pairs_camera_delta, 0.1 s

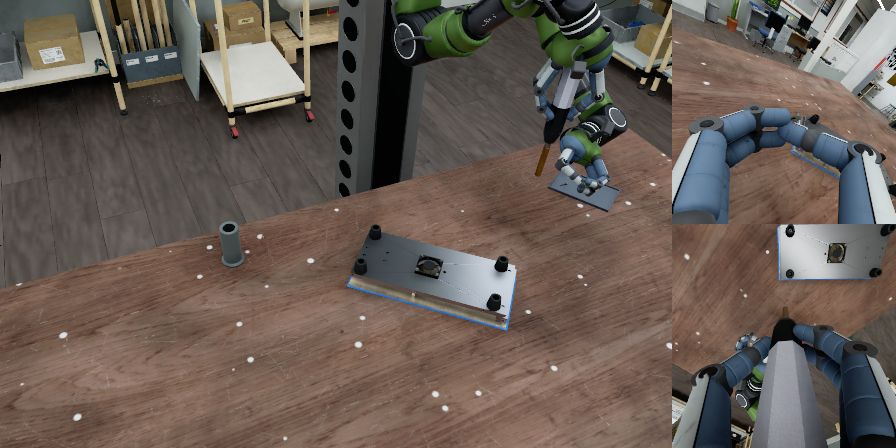R 382 -192 1015, -2 72 69, -97 -19 17, 19, tips 0 -18 145, 12 17 146, -12 20 146. L 497 -72 1201, -19 78 -59, -91 -36 -19, 0, tips 0 3 128, 12 -3 130, -12 -4 130. Base. Camera 1683, 2 -73 -68

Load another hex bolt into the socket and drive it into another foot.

R: position x=+63 y=-19 z=+2 rotation rx=-0.3 ry=-7.0 rz=-7.1 grip=-15 thumb thumb_x=+0 thumb_y=+28 thumb_z=-14 index index_x=+0 index_y=-24 index_z=-11 middle middle_x=+0 middle_y=-25 middle_z=-11 | L: position x=-9 y=+1 z=-21 rotation rx=+5.1 ry=-14.4 rz=+11.3 thumb thumb_x=+0 thumb_y=-1 thumb_z=+0 index index_x=+0 index_y=+1 index_z=-1 middle middle_x=+0 middle_y=+3 middle_z=-1 | base forward=+0 left=+0 turn_left=+0.0
